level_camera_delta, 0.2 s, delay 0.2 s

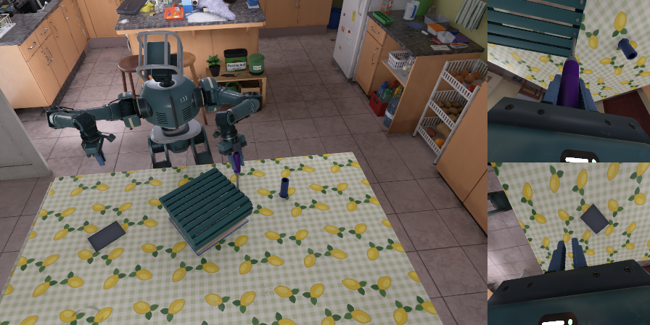R -623 932 982, 0 100 0, 15 0 -99, 14. L -41 936 952, 22 93 -31, 81 0 58, 31. Base. Camera 1283, -1 70 72, 100 2 0

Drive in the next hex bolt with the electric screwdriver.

R500500500 L498500502500500500470 B500500500
